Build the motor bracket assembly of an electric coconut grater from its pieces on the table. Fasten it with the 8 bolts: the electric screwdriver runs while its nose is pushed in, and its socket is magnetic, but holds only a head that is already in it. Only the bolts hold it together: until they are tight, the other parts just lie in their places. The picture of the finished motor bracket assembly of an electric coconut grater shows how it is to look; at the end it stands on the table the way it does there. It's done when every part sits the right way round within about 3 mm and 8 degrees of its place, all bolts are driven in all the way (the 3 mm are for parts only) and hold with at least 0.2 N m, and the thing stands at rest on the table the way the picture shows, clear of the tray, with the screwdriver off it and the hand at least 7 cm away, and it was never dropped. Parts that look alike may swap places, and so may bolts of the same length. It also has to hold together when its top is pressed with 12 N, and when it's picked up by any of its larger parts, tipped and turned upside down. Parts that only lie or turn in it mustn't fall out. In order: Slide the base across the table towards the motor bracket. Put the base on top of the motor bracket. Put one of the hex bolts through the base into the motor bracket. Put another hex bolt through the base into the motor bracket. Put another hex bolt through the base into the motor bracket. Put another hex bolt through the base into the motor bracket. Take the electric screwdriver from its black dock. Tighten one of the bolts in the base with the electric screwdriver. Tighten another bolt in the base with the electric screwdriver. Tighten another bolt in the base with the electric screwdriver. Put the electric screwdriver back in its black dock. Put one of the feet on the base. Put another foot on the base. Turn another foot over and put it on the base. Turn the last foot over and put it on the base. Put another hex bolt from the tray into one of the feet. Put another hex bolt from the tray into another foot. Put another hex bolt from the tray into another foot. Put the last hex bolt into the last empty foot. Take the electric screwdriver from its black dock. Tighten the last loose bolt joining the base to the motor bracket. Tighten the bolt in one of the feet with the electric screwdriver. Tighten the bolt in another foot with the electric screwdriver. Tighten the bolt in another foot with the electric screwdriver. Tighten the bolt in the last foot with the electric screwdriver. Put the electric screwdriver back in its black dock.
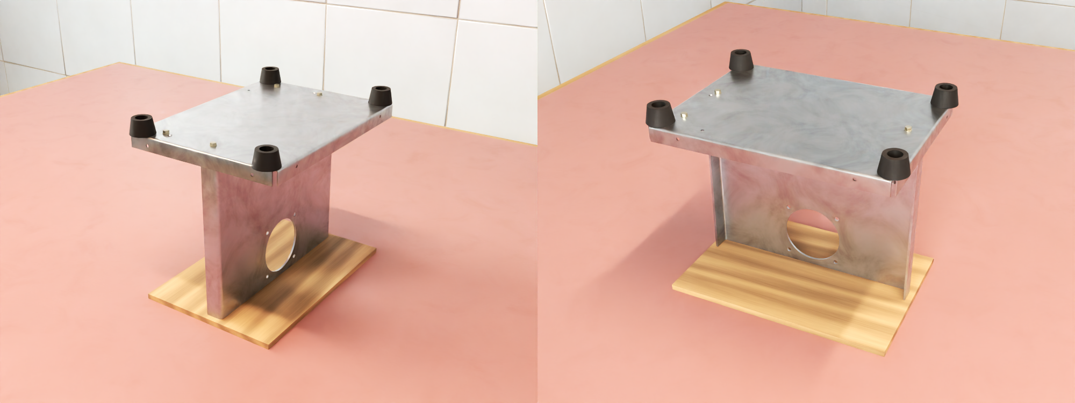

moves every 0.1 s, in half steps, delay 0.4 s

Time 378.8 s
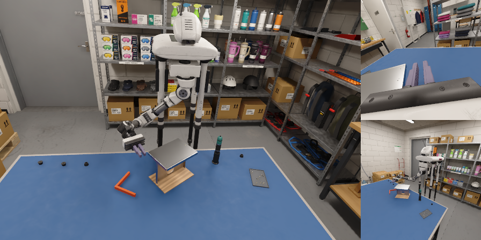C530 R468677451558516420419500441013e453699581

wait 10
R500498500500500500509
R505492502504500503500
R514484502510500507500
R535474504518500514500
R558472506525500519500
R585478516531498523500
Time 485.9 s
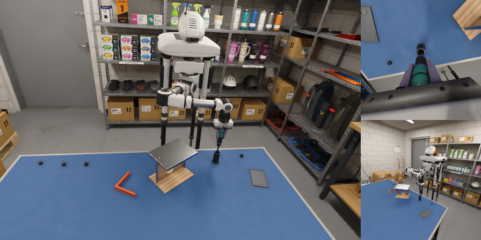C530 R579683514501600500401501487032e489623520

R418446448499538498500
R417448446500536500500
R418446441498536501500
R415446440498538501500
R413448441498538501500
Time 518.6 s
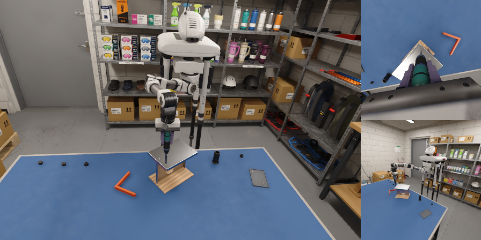C530 R497656450500600500401500487032e471610535

hold
hold
R500512500
hold
hold
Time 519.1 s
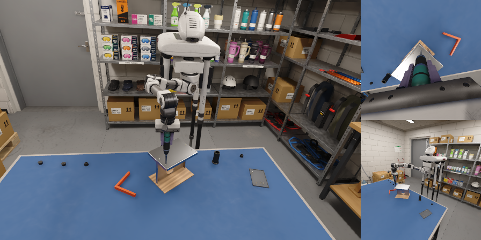C530 R497656451500600500401500487032e471611535

R500512500
hold
hold
R499512498
R499514498
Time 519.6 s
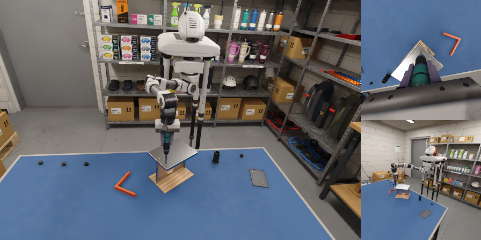C530 R497657451500600500401500487032e470611536

hold
hold
hold
hold
hold
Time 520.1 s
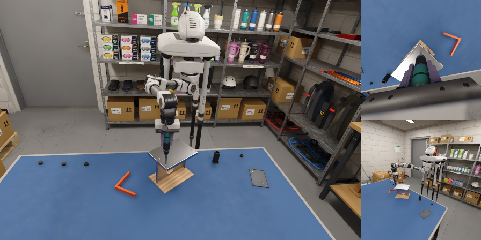C530 R497657450500600500401500487032e471611535

R500512500
hold
hold
hold
hold
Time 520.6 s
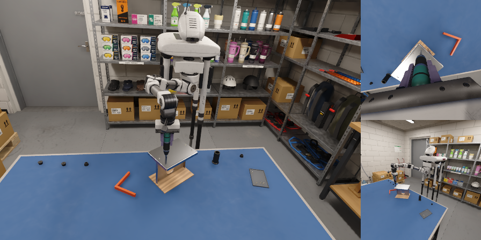C530 R497657450500600500401500487032e470611535

R500512500
hold
hold
R500514500
hold
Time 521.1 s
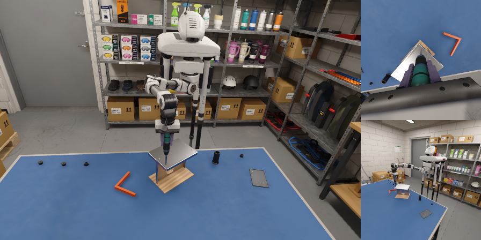C530 R497657450500600500401500487032e470611535

hold
hold
hold
R499514498
hold
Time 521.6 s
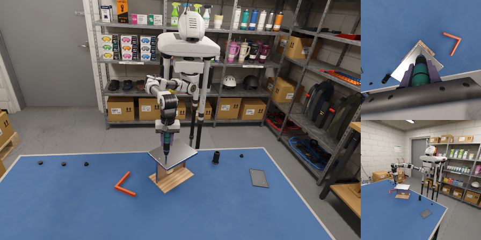C530 R498658451500600500401500487032e470611536

hold
hold
R500514500
hold
hold
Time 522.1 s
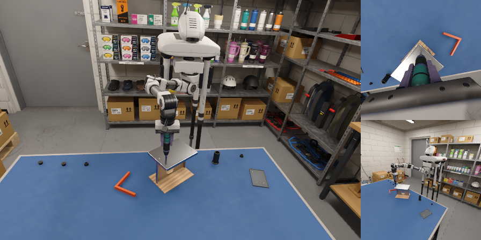C530 R497658450500600500401500487032e470612535

hold
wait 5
Re498498501
hold
hold
hold
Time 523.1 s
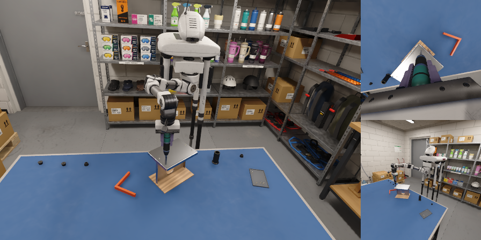C530 R497658451500600500401500487032e470612535

hold
hold
hold
hold
hold
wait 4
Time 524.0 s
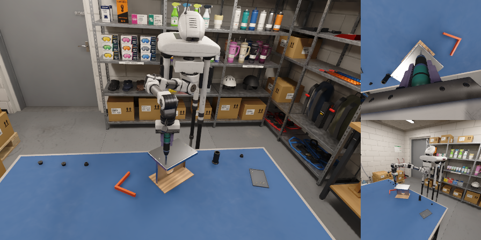C530 R497658451500600500401500487032e470611536

hold
hold
hold
R500508500
R500494500
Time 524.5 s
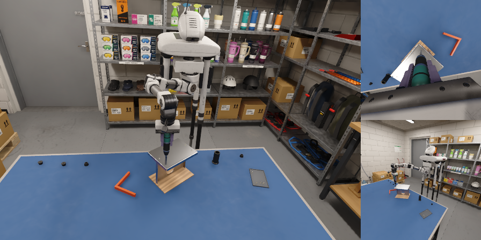C530 R497658451500600500401500487032e470611536

R506478504500496500500
R513468509500486500500
R527460520502476499500
R544464537502464499500
R564476552500456500500
R577486561500454500500
R584494567502454499500
